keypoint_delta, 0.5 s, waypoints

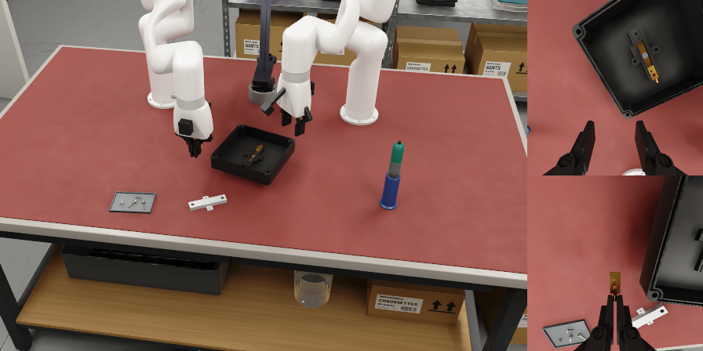R -193 1008 1317, 0 100 -1, 95 0 -30, 4. L 83 955 1362, -1 100 -1, -58 1 81, 52. Camera 1869, 0 64 76, 100 0 0

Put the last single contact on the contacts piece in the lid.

R598470485503499500493499499 L590461439538500515466500489
